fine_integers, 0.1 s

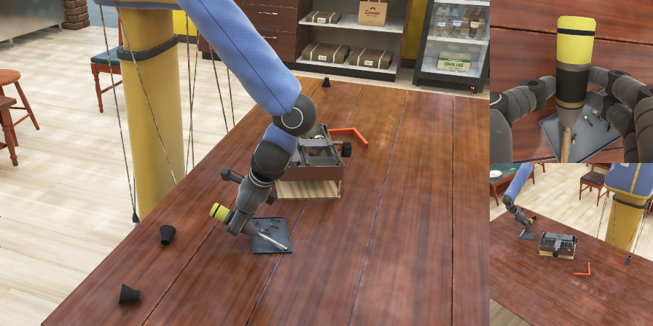R 530 -748 66, -38 25 -89, 5 97 24, 31, tips 0 -27 176, 15 26 178, -15 26 178. Base. Camera 869 -1639 757, -30 82 -48, 94 35 1
52994,-74789,6646,-76,-27273,-3534,3085,0,-2709,17646,1517,2647,17792,-1517,2607,17791,0,0,0

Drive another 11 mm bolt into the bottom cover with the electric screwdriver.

53254,-74642,6744,-191,-27270,-3572,1601,0,-682,16932,1517,879,17196,-1517,990,17275,-1,2,3
